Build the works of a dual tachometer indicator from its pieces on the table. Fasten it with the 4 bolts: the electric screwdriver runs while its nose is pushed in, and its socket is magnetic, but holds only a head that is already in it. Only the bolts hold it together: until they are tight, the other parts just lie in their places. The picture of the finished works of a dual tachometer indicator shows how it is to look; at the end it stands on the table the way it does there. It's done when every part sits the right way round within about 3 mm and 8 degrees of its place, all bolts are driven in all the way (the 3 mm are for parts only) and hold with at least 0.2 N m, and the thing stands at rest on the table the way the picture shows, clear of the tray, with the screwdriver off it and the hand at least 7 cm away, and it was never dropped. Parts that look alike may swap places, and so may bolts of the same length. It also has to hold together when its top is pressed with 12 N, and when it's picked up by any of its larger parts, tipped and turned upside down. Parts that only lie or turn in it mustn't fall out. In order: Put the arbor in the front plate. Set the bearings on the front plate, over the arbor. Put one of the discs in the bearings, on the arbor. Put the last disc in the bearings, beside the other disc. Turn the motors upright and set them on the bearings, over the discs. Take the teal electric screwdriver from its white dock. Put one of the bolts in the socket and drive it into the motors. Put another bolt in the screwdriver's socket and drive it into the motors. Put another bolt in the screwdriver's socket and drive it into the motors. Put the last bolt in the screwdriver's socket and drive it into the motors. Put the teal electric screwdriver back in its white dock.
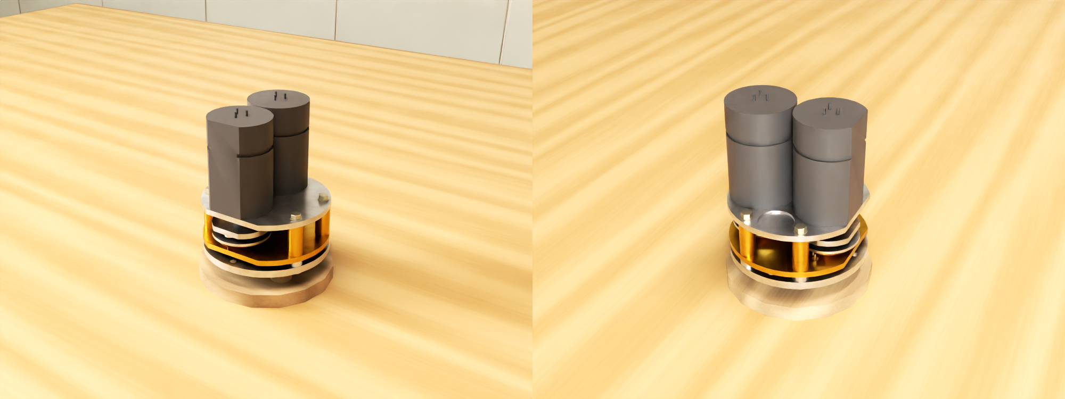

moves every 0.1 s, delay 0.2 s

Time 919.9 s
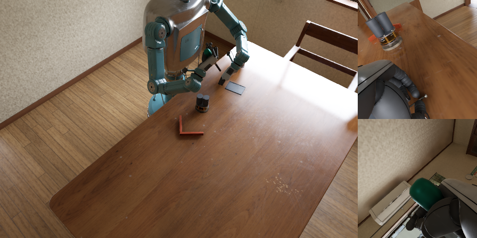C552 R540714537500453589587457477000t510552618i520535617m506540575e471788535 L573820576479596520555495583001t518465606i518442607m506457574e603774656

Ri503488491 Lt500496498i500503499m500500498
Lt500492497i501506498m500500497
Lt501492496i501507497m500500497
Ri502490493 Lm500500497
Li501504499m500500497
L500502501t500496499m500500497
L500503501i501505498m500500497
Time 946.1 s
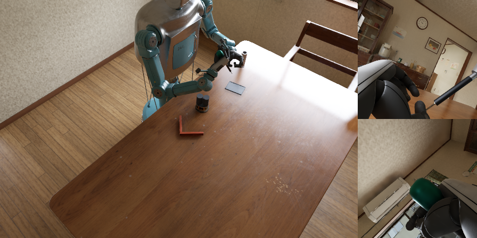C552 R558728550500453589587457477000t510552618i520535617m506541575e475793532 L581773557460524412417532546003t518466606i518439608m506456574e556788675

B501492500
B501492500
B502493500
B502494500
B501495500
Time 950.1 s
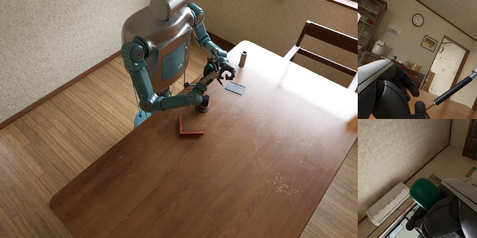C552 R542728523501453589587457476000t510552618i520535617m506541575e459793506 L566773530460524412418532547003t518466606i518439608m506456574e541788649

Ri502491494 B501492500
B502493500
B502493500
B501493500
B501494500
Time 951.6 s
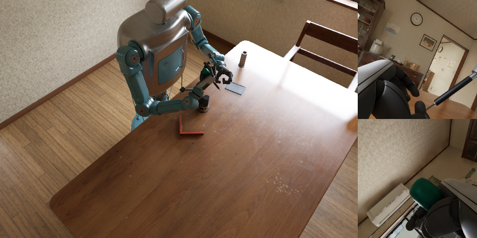C552 R538728517501454589587457476000t510552618i520534617m506541575e455793499 L561773523460524412418532547003t518466606i518439608m506456574e537788642

B501495500
Ri502492495 B501494500
B501493500
B501492500
B502491500
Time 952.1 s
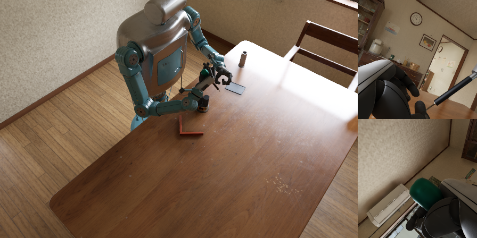C552 R536728514501454589587457476000t510552618i520534617m506541575e454793497 L560773521460524412418532547003t518466606i518439608m506456574e536788640

B502490500
B502490500
B502490499
B502490499
B502490500
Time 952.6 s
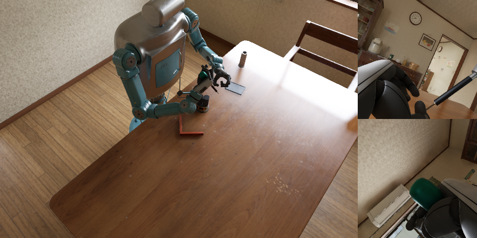C552 R534728510501453589587457476000t510552618i520535617m506541575e451793492 L557773516460524412418532547003t518466606i518439608m506456574e533788635

B502490500
B502490500
B502491500
B501492500
B501493499
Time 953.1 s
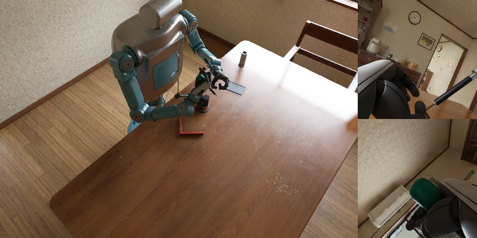C552 R531728505501453589587457476000t510552618i520535617m506541575e448793488 L554773511459524412418532547003t518466606i518439608m506456574e531788630

B501494499
B501495500
B501496500
B501497500
hold
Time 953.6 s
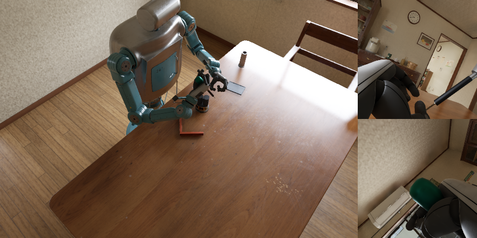C552 R529728502501453589587457476000t510552618i520535617m506541575e446793485 L553773508459524412418532547003t518466606i518439608m506456574e529788628

hold
hold
hold
hold
hold
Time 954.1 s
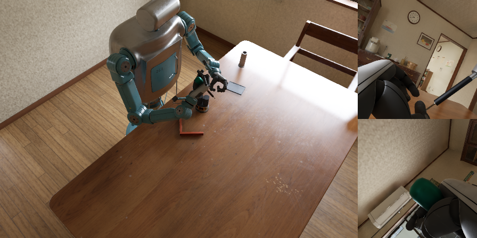C552 R529728501501454589587457476000t510552618i520535617m506541575e446793485 L552773508459524412418532547003t518466606i518439608m506456574e529788627

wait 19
R500499503498499501500
R501498505497498502500
R502496509495497505500e498494482
R503495513493495507500
R503494518491493509500
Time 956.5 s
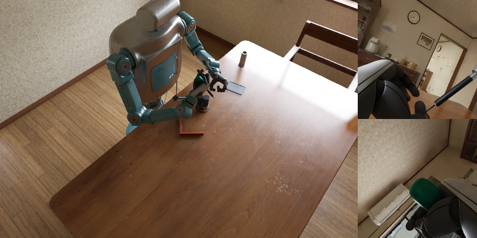C552 R529727503501457590589459480000t510552618i520535617m506541575e446792481 L552773508459524412418532547003t518466606i518439608m506456574e529788627

R503494521490492511500 L500501500501502500500
R503495523489492512500e504481466 L499502498502506499500t500498499i500503498m500500499
R503498523489492512500 L498503497503510497500t500496498i500505497m500500497
R501503523490493511500 L497504496505515496500t501494498i501506497
R499506524490493510500 L497505496506518496500m500500497
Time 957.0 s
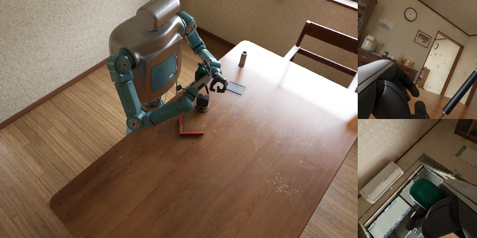C552 R530726514494472596597475499000t510552618i520535617m506541575e448784466 L551774507453527416422532554001t518465605i518441607m506456573e538784629

R498508520492494508500 L499506497506516496500t499503502i499497502m500501500e565448498
R498508514494496506500 L503507499506513496500t499504502m500500502e540465494
R498509510495497504500 L501505498505512497500
R498508508495497503500 L499503497504512498500i500499501m500500502
R498510509496497504500 L497504497504513497500
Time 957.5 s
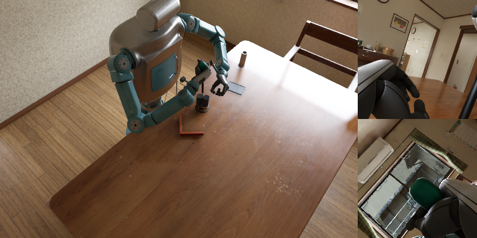C552 R529730524488482598599489510000t510552618i520535617m506541575e450779460 L551777506435539434442530575001t518465606i518441607m506457573e563766628

R498516509496498504500e498497497 L497506495506518495500m500500501
R499522508496498503500 L496507494508523493500
R500527504 L495507493507526492500
R499528502 L495506494506526491500
R499526501 L494504494504526490500
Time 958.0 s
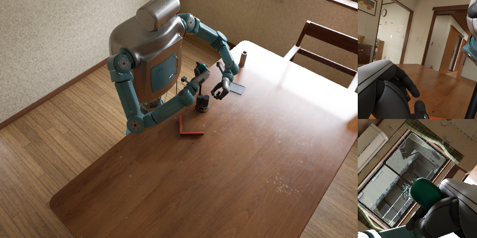C552 R529740528485486598599495514000t510552618i520535617m506541575e448780460 L548781505422551464474525593002t517465606i518441608m506457574e566769615

R500521500 L494503494502526489500
R501515500 L493503493502526489500
R501509500i502491494 L493503494501525488500
L493503494501525488500e507485458
L493504494501526488500
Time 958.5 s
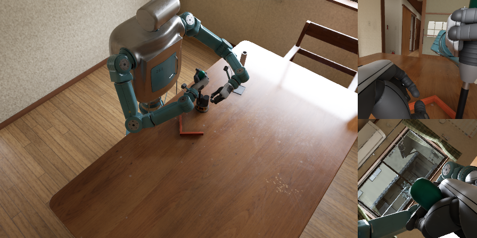C552 R529750528485486598599495514000t510552618i520534617m506541575e445784465 L545783503425567503523521595002t517465606i518441608m506457574e571767592

L492504494501526488500
L491505494500525489500
L492507495499525489500
L492510495497526489500
L491513496495526490500
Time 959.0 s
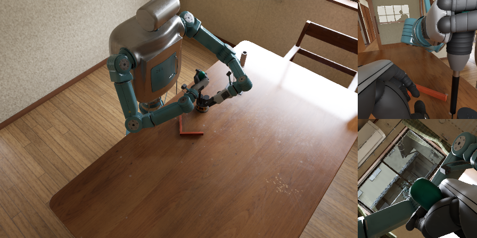C552 R529750528485486598599495514000t510552618i520534617m506541575e445784465 L542787501449579533566512574002t517465606i518441608m506457574e571759571

L491515496493525492500
L491517496492525492500
L491518496492525492500e490491476
L491520496492525492500
L493522497493522493500
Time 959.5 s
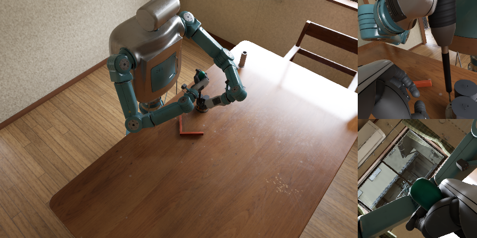C552 R529750528485487598599495515000t510552618i520534617m506541575e445784465 L539795499479590539593506535002t517465606i518441608m506457574e565755556

L494522498495517495500
Ri502492495 L496520499496512496500
L497516500497507498500
L498512500499503499500
hold
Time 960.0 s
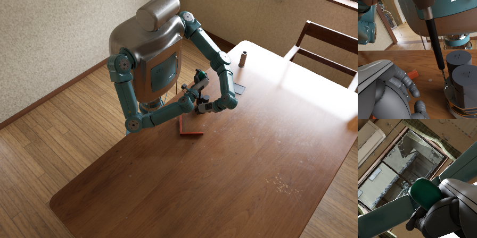C552 R529750528485487598599495514000t510552618i520534617m506541575e445784465 L537806498497594534600500508002t517465606i518441608m506457574e560756550

hold
hold
hold
hold
L500500500
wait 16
R499500500
R499501500
R499502501
R500502501
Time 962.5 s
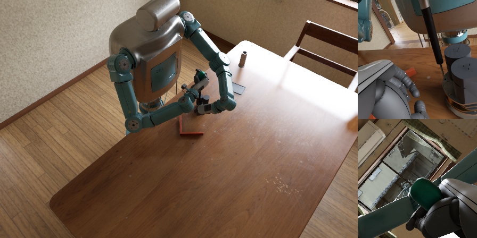C552 R529750528485487598599495514000t510552618i520535617m506541575e445784465 L537807498498594534600500507002t517465606i518441608m506457574e559756549

R499503501
R499503501
hold
R500501501
R500501500
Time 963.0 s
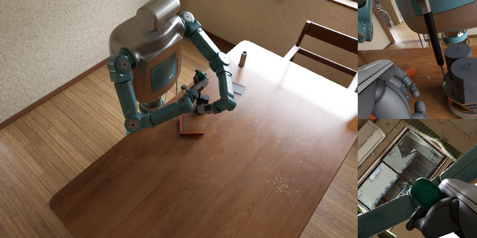C552 R528752528485487598599495514000t510552618i520535617m506541575e444784465 L537807498498594534600500507002t517465606i518441608m506457574e559756549

R500501500
R500501500
R500501501
R499502501
hold
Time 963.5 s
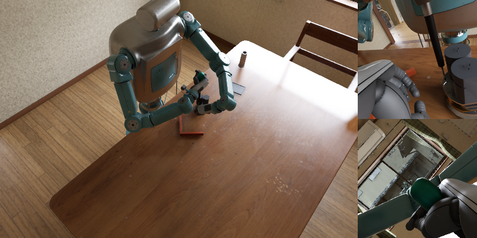C552 R528752528485487598599495514000t510552618i520535617m506541575e444785466 L537807498498594534600500507002t517465606i518441608m506457574e559756549

R500500500
hold
hold
hold
hold
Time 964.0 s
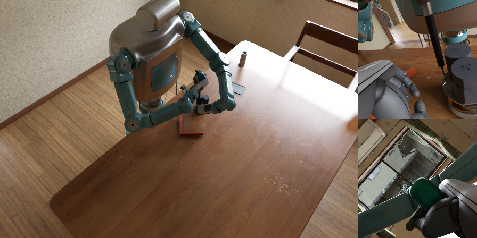C552 R528753529485487598599495515000t510552618i520535617m506541575e444784465 L536807498498594535600500507002t517465606i518441608m506457574e559756549

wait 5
R499500499
R500500498
R501500498
R502500499
R502499500
R502500501
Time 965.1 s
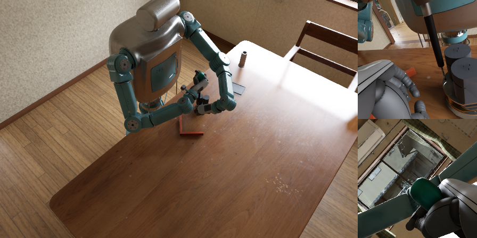C552 R528752528485487598599495515000t510552618i520534617m506541575e444784465 L536807498498594534600500507002t517465606i518441608m506457574e559756549

R501500503i502491494
R499500503
R498500503
R497500501
R496500500
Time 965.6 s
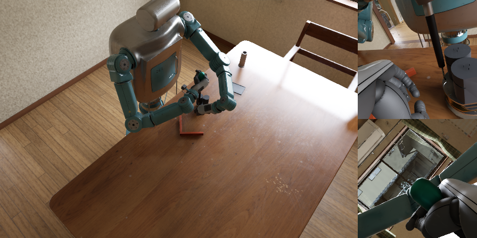C552 R529752529485487598599495514000t510552618i520534617m506541575e445784466 L537807498498594534600500507002t517465606i518441608m506457574e559756549

R496500499
R497500498
R499500497
R500500496
R501500496
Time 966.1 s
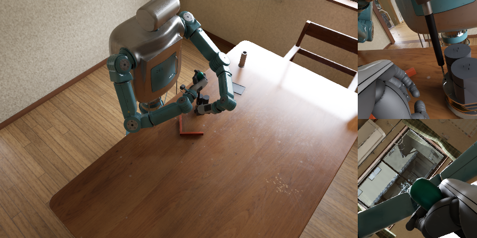C552 R527752529485487598599495515000t510552618i520534617m506541575e443785465 L537807498498594534600500507002t517465606i518441608m506457574e559756549

R502500497500500501500i502492495
R503500498
R504500500
R504500501
R503500502
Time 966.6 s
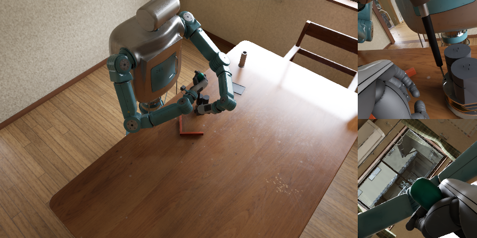C552 R528752527485487598599495515000t510552618i520534617m506541575e444784465 L536807498498594534600500507002t517465606i518441608m506457574e559756549

R501500503
R499500503
R498500502
R497500500
hold
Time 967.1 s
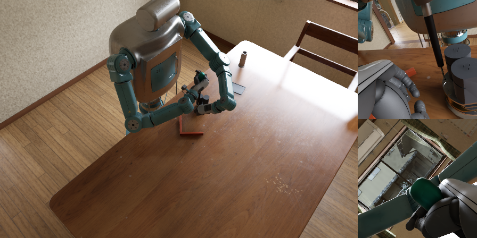C552 R529752528485487598599496514000t510552618i520535617m506541575e444784465 L537807498498594534600500507002t517465606i518441608m506457574e559756549

hold
hold
hold
Re502515527
hold
hold
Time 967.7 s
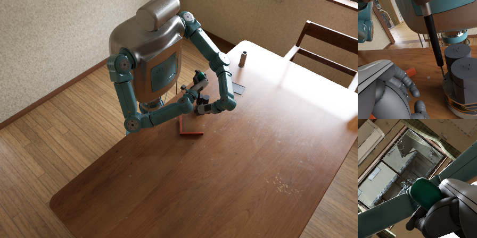C552 R528752528485487598599495515000t510552618i520534617m506541575e444787469 L537807498498594534600500507002t517465606i518441608m506457574e559756549

R500499500
R500497499
R500495500
R500493500
R500495500
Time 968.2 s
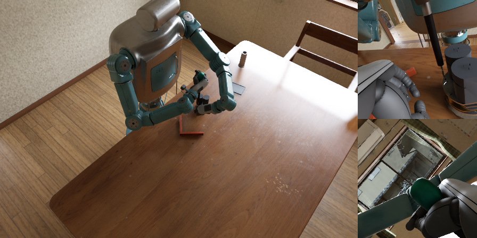C552 R528752528485487598599496515000t510552618i520534617m506541575e445788472 L537807498498594535600500507002t517465606i518441608m506457574e559756549

R500497500
hold
hold
hold
hold
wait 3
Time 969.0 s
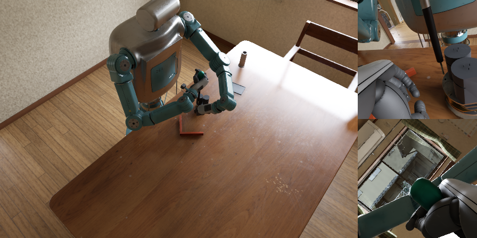C552 R528750528485486598599495515000t510552618i520534617m506541575e445788472 L537807498498594534600500507002t517465606i518441608m506457574e559756549

hold
hold
Ri502491494
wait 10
Ri502492495
R502500500
R503501500
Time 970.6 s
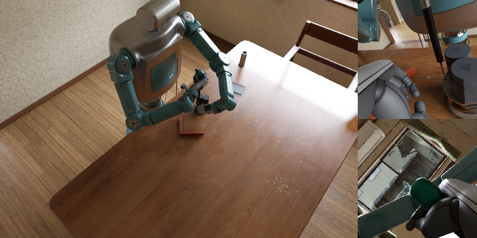C552 R528750528485486598599495515000t510552618i520534617m506541575e445788472 L537807498498594534600500507002t517465606i518441608m506457574e559756549

R503502500
R503502499
R502502499
hold
R500501500
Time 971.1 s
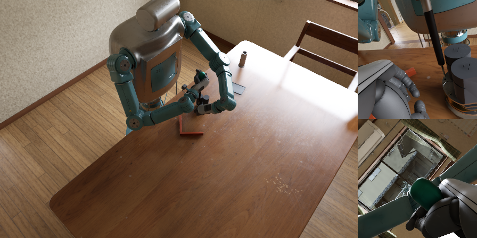C552 R529751528485486598599495515000t510552618i520534617m506541575e446788472 L537807498498594534600500507002t517465606i518441608m506457574e559756549

R500501501
R500501501
R500501500
R500501500
R499501500
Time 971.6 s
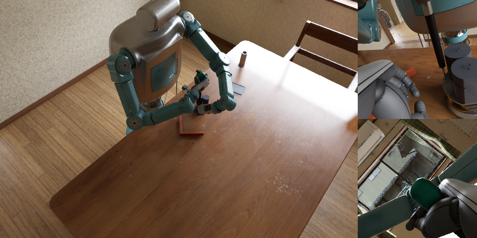C552 R530752528485486598599495514000t510552618i520534617m506541575e446788472 L537807498498594534600500507002t517465606i518441608m506457574e559756549

hold
R499501500
R499501500
R499502500
hold
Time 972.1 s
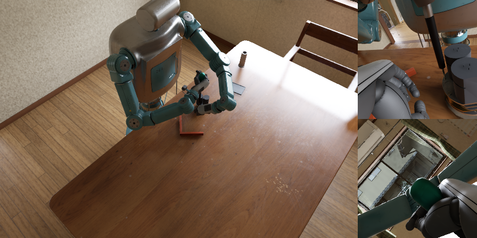C552 R529753528485486598599495515000t510552618i520534617m506541575e445788473 L537807498498594534600500507002t517465606i518441608m506457574e559756549

R500501500
hold
R501501500
R501502500
R500503500
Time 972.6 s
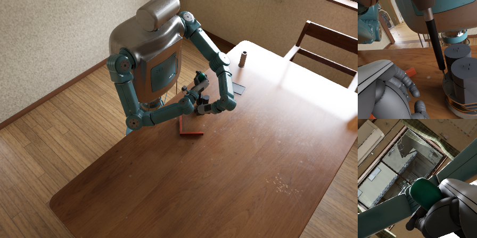C552 R529754528485486598599495514000t510552618i520534617m506541575e445788473 L537807498498594534600500507002t517465606i518441608m506457574e559756549

R499504501
R500504501
R500504500
R500504500
R500504500
